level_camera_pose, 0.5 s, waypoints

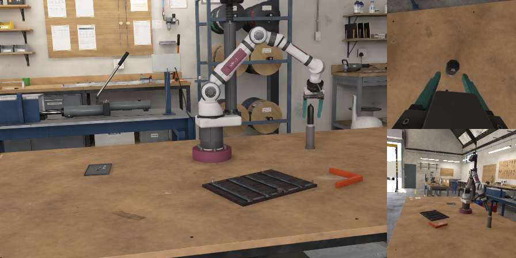R 526 286 1838, 5 90 43, 100 -1 -9, 54. Camera 447, -1 18 98, 100 3 0
R632572709505590543600499491054

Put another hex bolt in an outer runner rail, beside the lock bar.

R631561703505592539599499489054
